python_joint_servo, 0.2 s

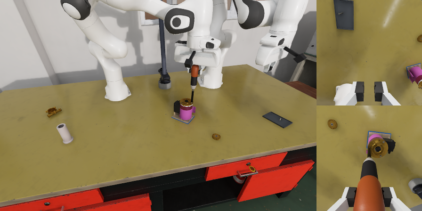R joints -31 33 88 119 -36 65 -66, 429 53 289, -1 1 -100, -65 -76 0, 34. L joints -15 -17 13 143 5 54 -163, 497 373 292, 1 0 -100, 38 -92 0, 14. Camera 1067 -222 563, -82 12 -56, 18 98 -4
right.servo_j([-0.545, 0.581, 1.533, 2.070, -0.636, 1.131, -1.155])
right.gripper.move(0.034)
left.servo_j([-0.264, -0.291, 0.230, 2.490, 0.083, 0.935, -2.839])
left.gripper.move(0.014)

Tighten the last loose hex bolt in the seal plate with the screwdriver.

right.servo_j([-0.532, 0.584, 1.513, 2.079, -0.645, 1.115, -1.151])
right.gripper.move(0.028)
